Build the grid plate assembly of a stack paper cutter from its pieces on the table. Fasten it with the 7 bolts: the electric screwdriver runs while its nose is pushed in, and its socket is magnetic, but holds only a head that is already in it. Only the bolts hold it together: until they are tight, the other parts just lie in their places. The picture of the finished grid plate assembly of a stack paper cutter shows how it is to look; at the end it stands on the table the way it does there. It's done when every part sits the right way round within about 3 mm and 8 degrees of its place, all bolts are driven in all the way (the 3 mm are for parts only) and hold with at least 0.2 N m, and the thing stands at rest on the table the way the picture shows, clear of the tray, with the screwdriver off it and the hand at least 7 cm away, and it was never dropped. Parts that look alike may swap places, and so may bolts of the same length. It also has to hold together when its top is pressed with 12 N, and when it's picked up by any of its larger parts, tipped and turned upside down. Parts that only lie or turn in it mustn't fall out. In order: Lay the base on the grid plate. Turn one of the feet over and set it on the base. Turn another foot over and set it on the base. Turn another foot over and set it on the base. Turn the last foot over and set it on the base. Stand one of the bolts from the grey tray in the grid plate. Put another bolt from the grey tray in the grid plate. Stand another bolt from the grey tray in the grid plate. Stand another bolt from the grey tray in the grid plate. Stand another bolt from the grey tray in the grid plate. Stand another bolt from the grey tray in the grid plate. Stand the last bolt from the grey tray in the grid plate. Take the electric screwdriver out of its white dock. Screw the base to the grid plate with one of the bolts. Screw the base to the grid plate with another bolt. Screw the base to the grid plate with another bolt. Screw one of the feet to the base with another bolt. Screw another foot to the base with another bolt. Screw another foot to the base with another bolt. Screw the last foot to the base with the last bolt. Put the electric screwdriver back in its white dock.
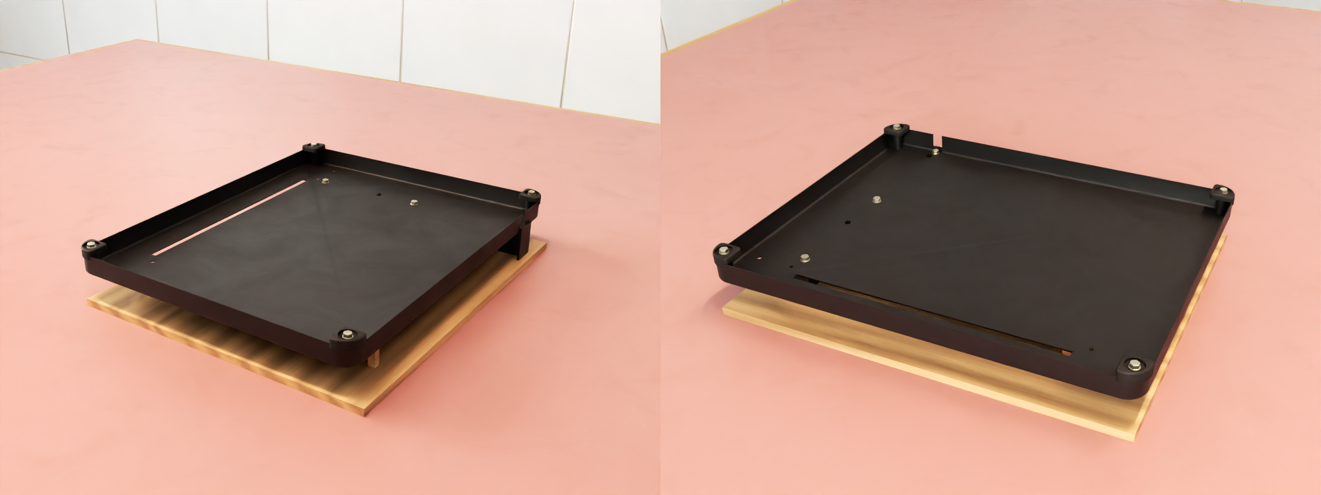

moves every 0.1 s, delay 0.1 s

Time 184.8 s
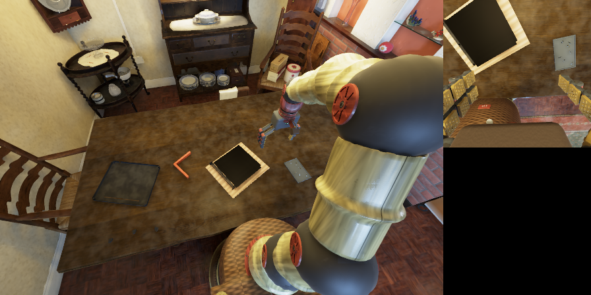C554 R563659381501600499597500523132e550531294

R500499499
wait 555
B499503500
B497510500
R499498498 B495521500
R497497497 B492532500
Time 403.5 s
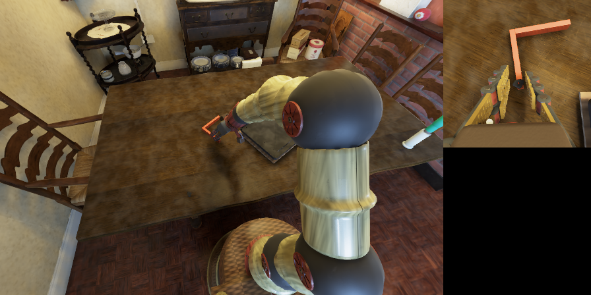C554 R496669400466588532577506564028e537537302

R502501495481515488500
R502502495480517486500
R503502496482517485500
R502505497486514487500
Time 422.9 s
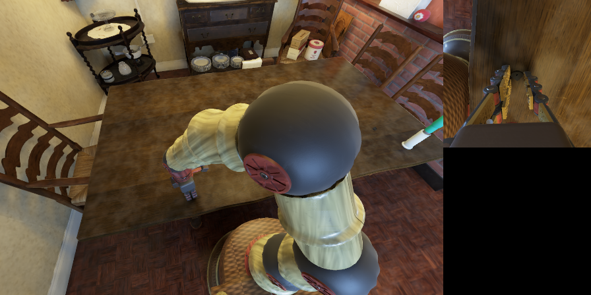C554 R468680328501600500455500589023e521531285

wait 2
R501496500
R501491501
R502481505500503501500
R504470510500509500500
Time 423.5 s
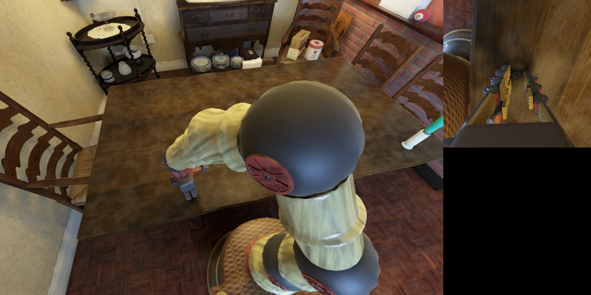C554 R468679328501600500455500589023e522531284

R507463520500516500500
R509464530500524500500
R510472539500530500500
R511480545500534499500
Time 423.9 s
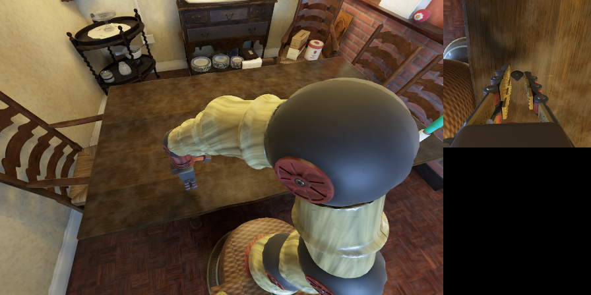C553 R469668334500600500470500595023e528528282

R512488548501535499500
R513493548501536499500
R515497546501536499500
R515499546501536499500
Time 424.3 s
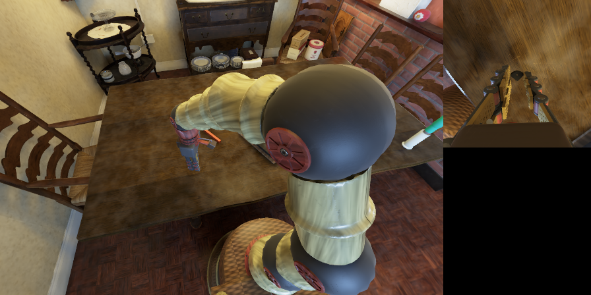C554 R474661355500600499523501597023e527529288

R515500547501536499500
R514500550501536500500
R515500552501536500500
R517501551501536500500
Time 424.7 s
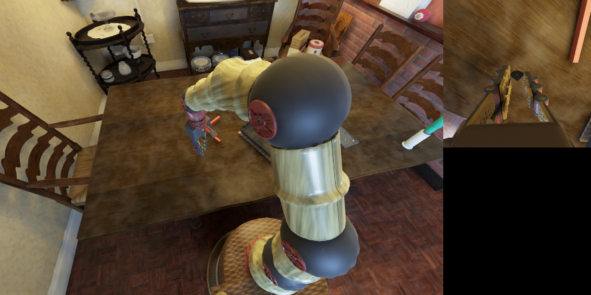C554 R480661375501600499568500573023e525533300

R517501551501536499500
R517499552501536499500
R515497553501536499500
R515496551501536500500
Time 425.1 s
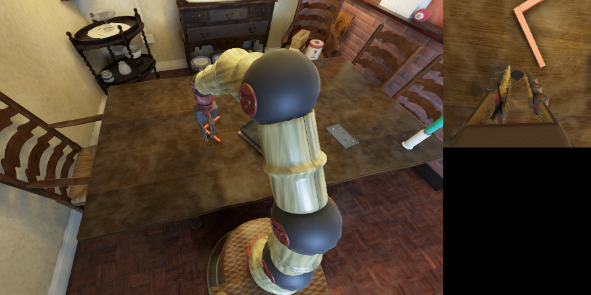C554 R486662396501600498595500531023e523538313

R515496550502535500500
R516497552502535500500
R516501552501534500500
R516504552501534500500
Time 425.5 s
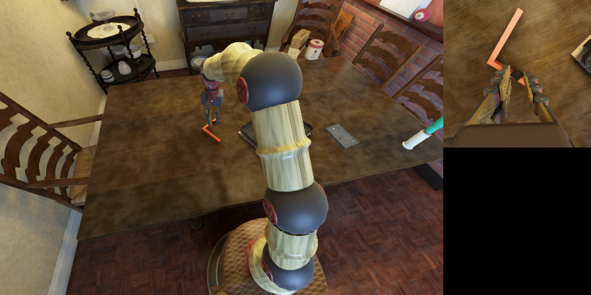C554 R492661417500600499598499481023e524546327

R514510548501531500500
R513517541501527500500
R510521530501520500500
R506519519501513500500
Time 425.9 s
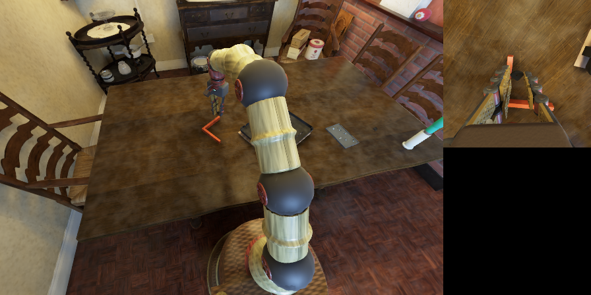C554 R498665436500600498580499441023e524558341

R502511509502506500500
hold
R500499499
hold
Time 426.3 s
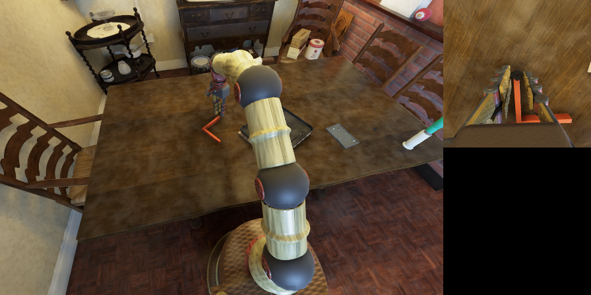C554 R499671441500600500572500431023e524563346

hold
hold
hold
hold
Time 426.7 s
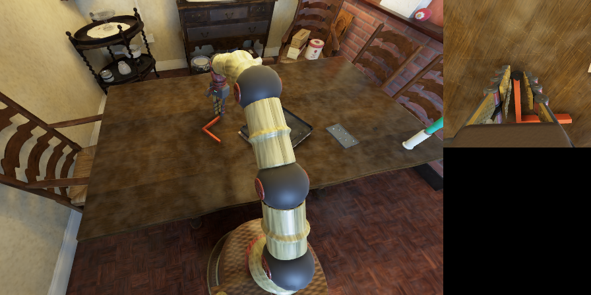C554 R499671441500600500573500431023e524563346

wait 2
R501499499
R500503499
R500508498
R499511498
R499511498
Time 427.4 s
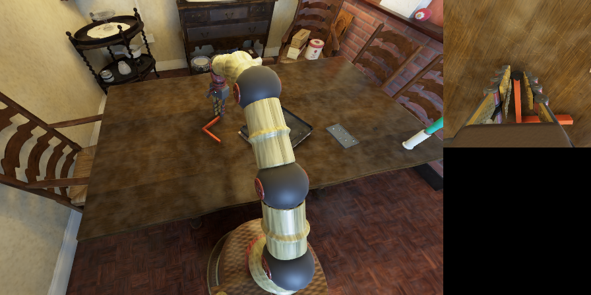C554 R499673441500600500573500431023e524564346

R500509499
R502507499
R501509499
R501511498
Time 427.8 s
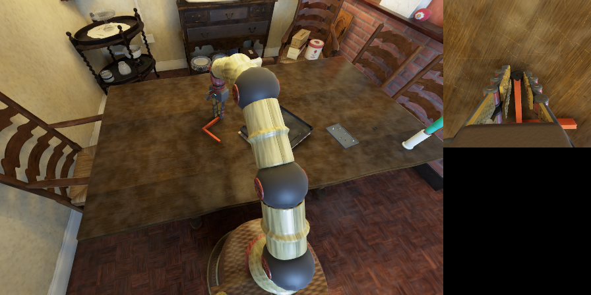C554 R498676442500600500573500431023e523565347

R499511496
R498508495
R498506494
R498502494
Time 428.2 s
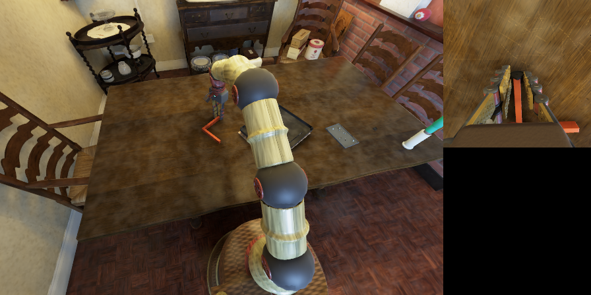C554 R498679441500600500573500431023e523566348

hold
R498499495
hold
hold
hold
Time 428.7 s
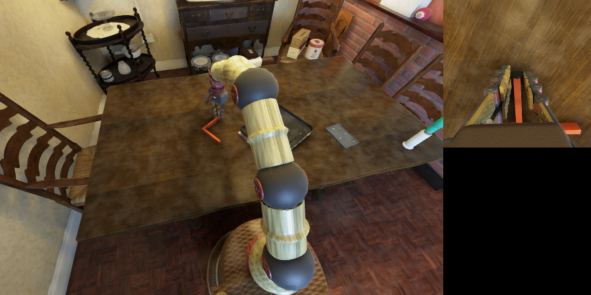C554 R497679440501600501573500431022e522565346

R500498496498500501500
R501497498497500502500
R503495500495500504500
R505492502492500507500
R506489504488501512500
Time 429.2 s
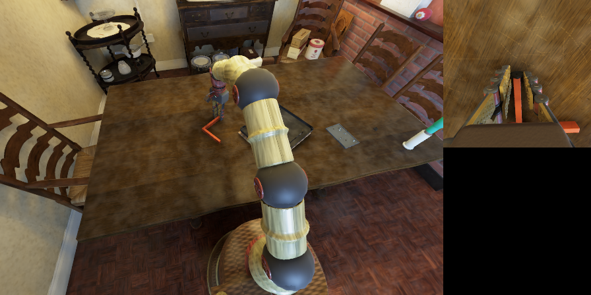C554 R498679440498600497573500432022e524567348

R505489504483501516500
R502490502480500519500
R499491499479500521500
R496493494481500519500
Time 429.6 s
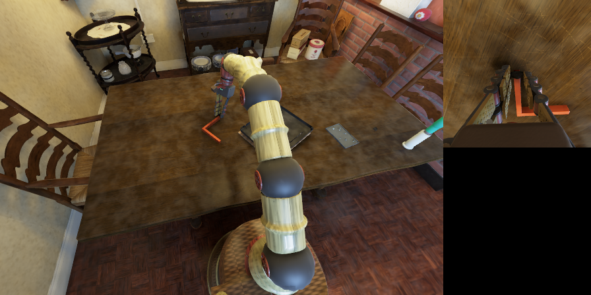C554 R499675442479595476573499431022e530578358

R494495489484500516500
R492497488489500511500
R493499489493500507500
R495501492496500504500
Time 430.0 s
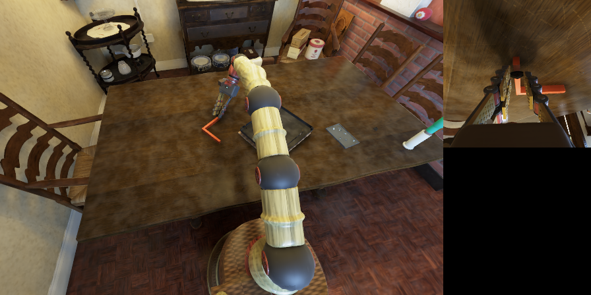C554 R496674439460581457573499431022e535592366

R497503495
hold
hold
R500498498
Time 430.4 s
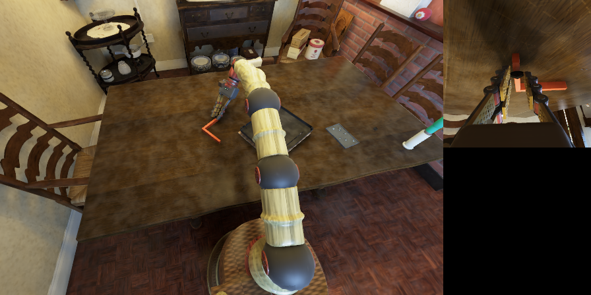C554 R495675437457578454573499431022e535594367

hold
hold
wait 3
R501498499500500500515
R501498499500500500508
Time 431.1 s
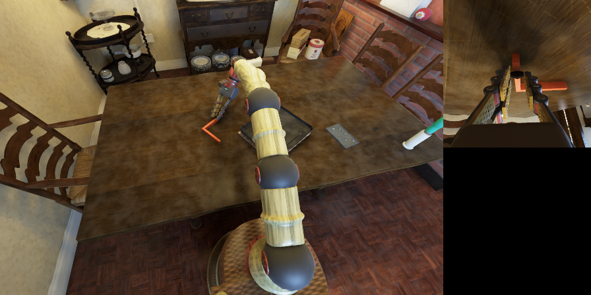C554 R495675437457578454573499431022e535594367

hold
R500499498
hold
hold
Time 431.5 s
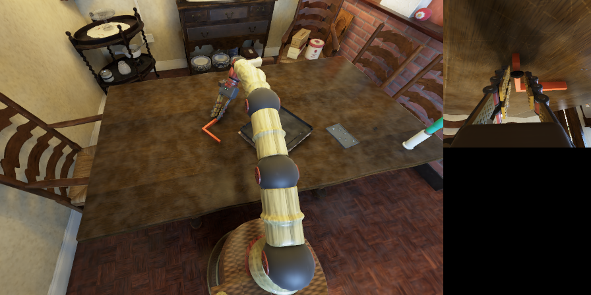C554 R495675437457578454573499431028e535594367

hold
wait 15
R500496498
R500493498
R500489499501499500497
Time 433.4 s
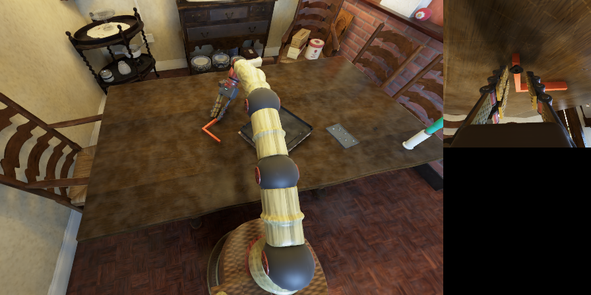C554 R495675437457578454573499431031e535594367

R501487499504497500507
R501489500509493498500
R501493500516488496500
R500497501520483494500
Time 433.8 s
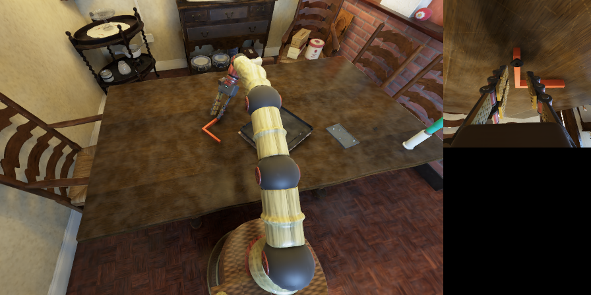C554 R495671437460580456576502435031e534590365

R501499502522481493500
R501501502522479491500
R501501502522478490500
R500501502520478489500
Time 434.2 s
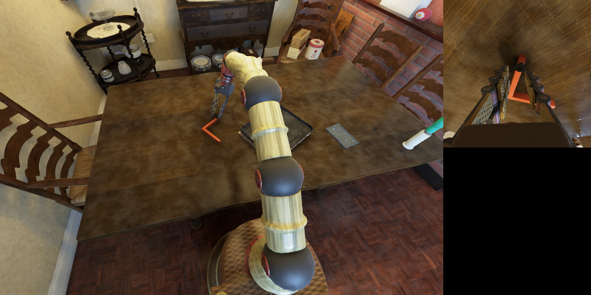C554 R495671439477594473590511458028e529576357

R501501502519478488500
R501502503515481489500
R500504501510486492500
R501506500506493495500
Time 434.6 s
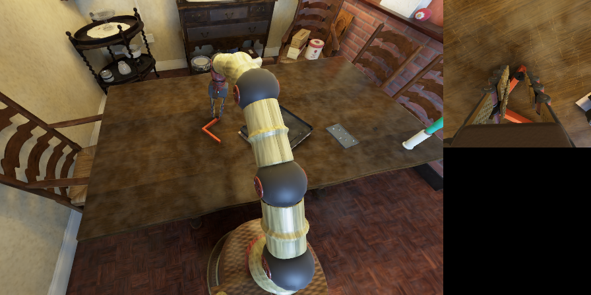C554 R495672441496600495599503490028e523566348

R502506500
R502504500
R501503499500500500500
hold
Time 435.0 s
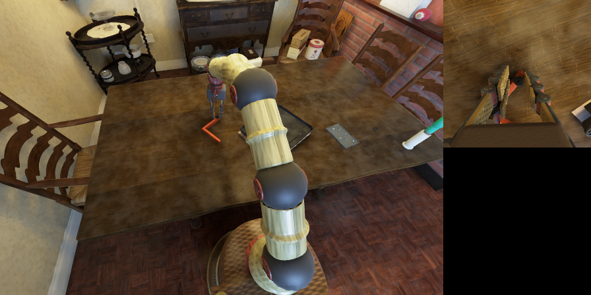C554 R495675441501600500600499496028e522565347

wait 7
R501499499500500500484
hold
hold
hold
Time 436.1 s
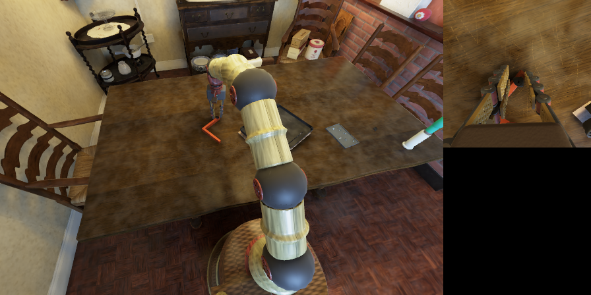C554 R495676441501600499600499496028e522566347

hold
hold
hold
hold
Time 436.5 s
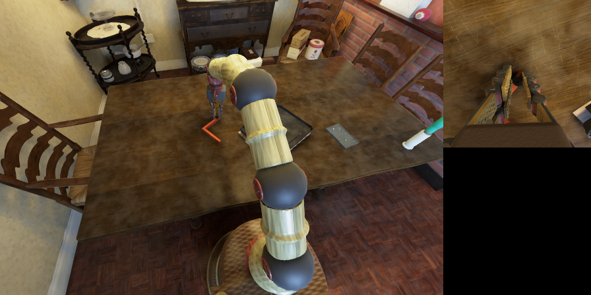C554 R495676441501600499600499496018e522566347

R501499499
R501499499500500500490
hold
hold
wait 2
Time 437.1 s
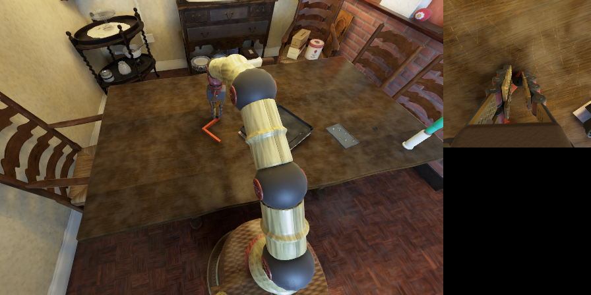C554 R495676441501600499600499496018e522566347

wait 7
R501496499
R502490498
R505480494501498500500
R510469488501496500500
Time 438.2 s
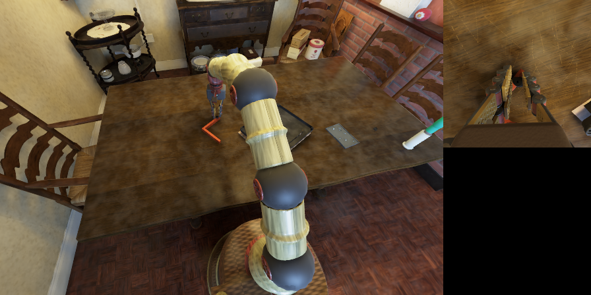C554 R495675441501600499600499496018e522565346

R518466481501493500500
R528471473501490500500
R535481467502488500500
R539488463502487499500
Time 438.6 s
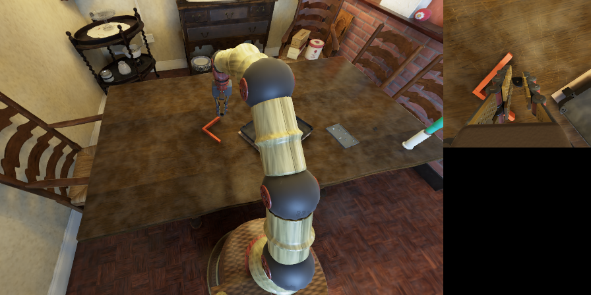C554 R504663432501600502600499508018e526554337

R540493461502486499500
R540497460502486498500
R539499460502487498500
R537499459502487498500
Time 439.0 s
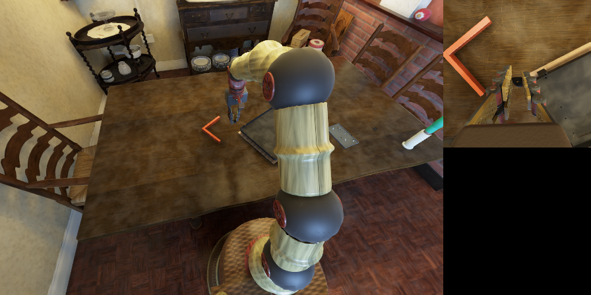C554 R519661417501600507596497527018e534542322

R537499458502487498500
R538499458502488498500
R539498459501489498500
R540499460501489498500
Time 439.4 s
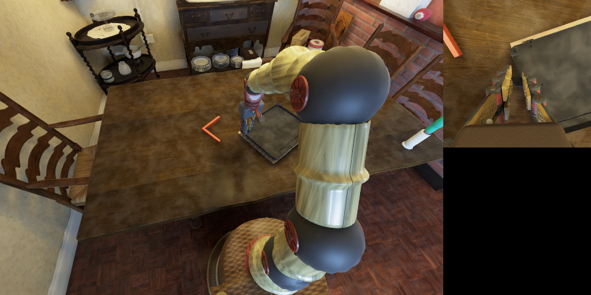C554 R534661401501599511590494543018e541535307

R540499459502489498500e512487469
R540498457502490498500
R538498458502491498500
R535500460502492498500
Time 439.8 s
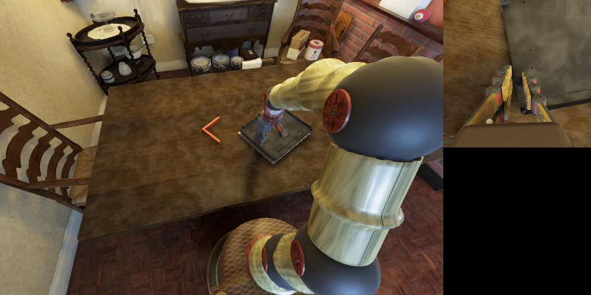C554 R550662384501599514582491556018e546530292

R529501467501494498500
R520503476501496498500
R511503486500498498500
R504501494
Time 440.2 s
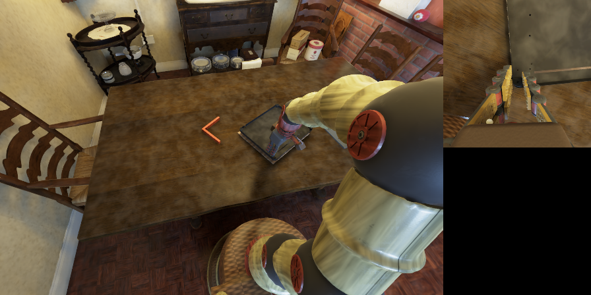C554 R560663373502599517577488562018e548528281

hold
hold
hold
hold
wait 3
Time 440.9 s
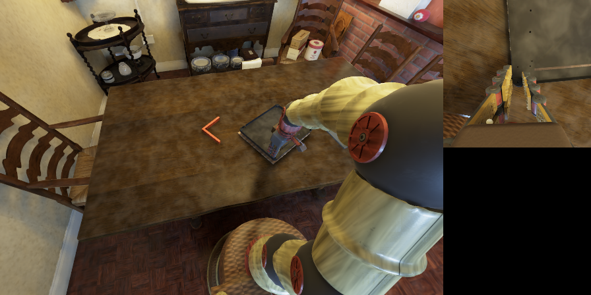C554 R561663372503599516577488563018e548528280

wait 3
R502500498
R504503496499500501500
R505506493
R505508492499500502500
R504508493
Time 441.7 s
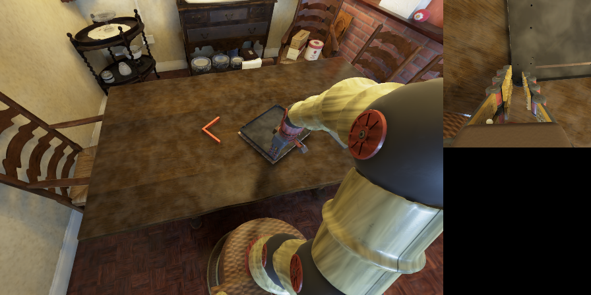C554 R562665370502599515577489563018e548528281

R502507496
R500506499
R500504500
R500502501
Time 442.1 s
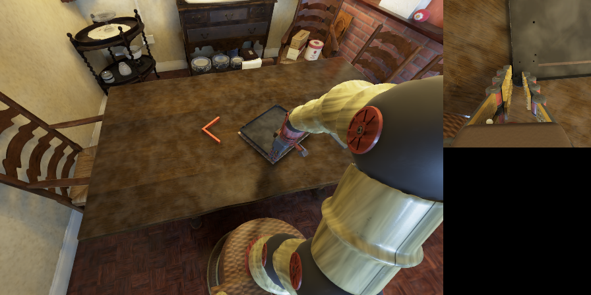C554 R563669369500599515577490563018e549529283

R500500501
hold
R501499500
hold
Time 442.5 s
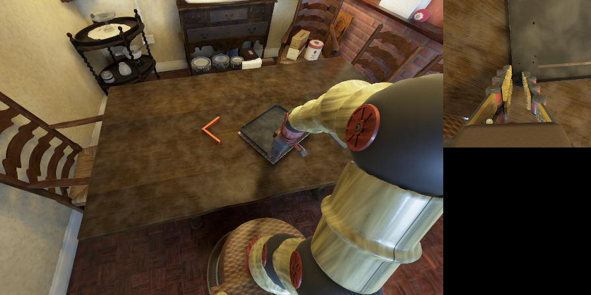C554 R563669370500599515577490563018e549529284

R501500500
R500500500
hold
R500499500
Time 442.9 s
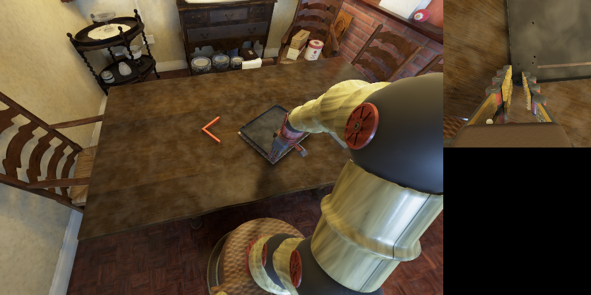C554 R563670370500599515577490563018e549529285

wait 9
R500499499
hold
R500500498
hold
hold
hold
hold
R500499499500500500515
R500499499500500500512
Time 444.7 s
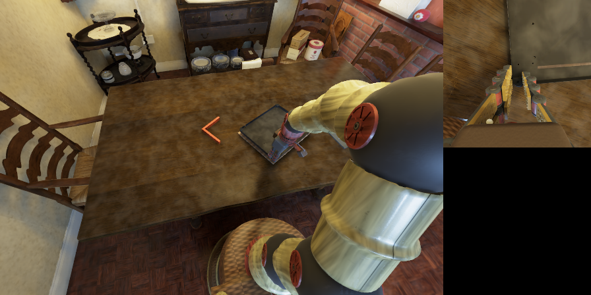C554 R563670370500599515577490563018e549529285

hold
hold
R500499499
hold
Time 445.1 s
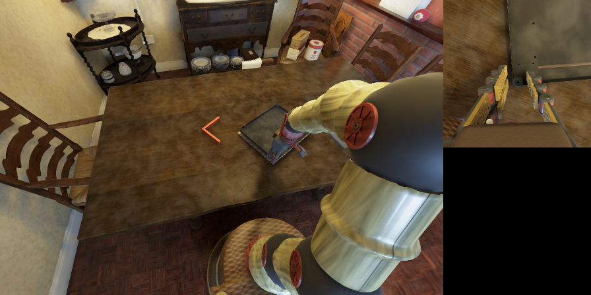C554 R563670370500599515577490563032e549529285

hold
hold
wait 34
R500496499
R500492499
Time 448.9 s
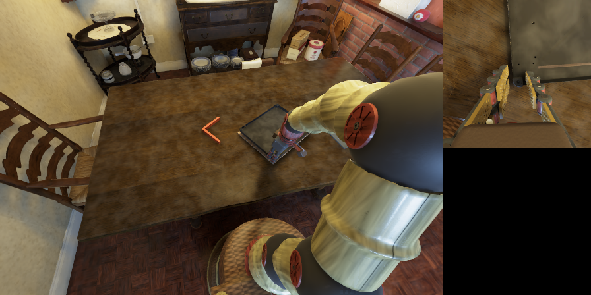C554 R563670370500599515577490563030e549529285

R500486499
R500480499
R500478499
R500481499
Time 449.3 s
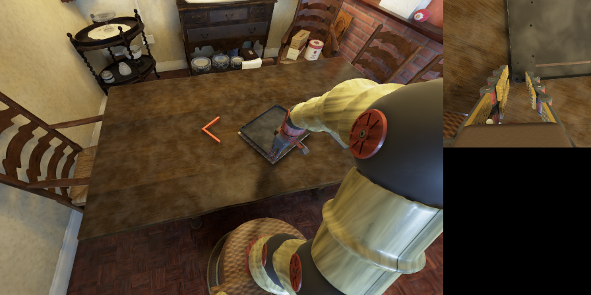C554 R563664370501599515577490563030e548528281

R500488499
R500494500
R500498499
hold
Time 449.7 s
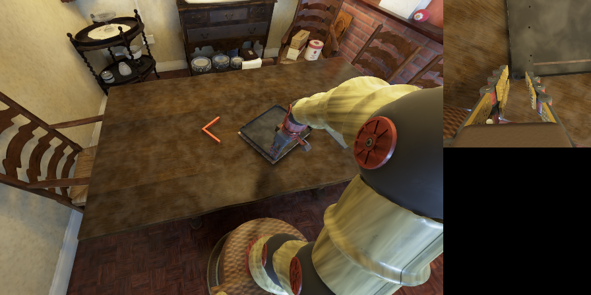C554 R563661370501599515577490563030e548527278

hold
B500499500
B500491500
B500477500
B500462500
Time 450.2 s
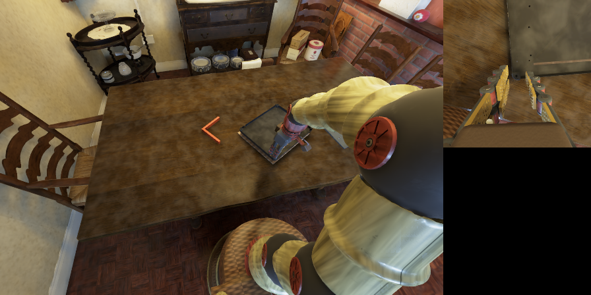C554 R563660370501599515577490563030e549527278

B500450500
B500443500
B500442500
B500447500
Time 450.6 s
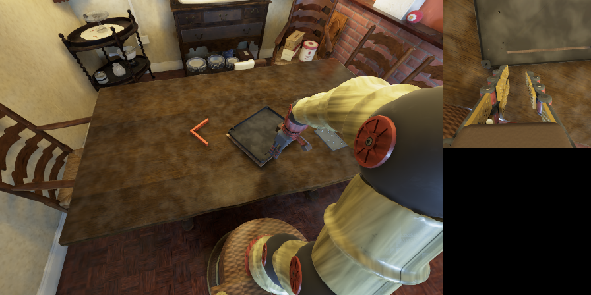C554 R563661370501599515577490563030e548527278

B500457500
R498498499 B500472500
hold
hold
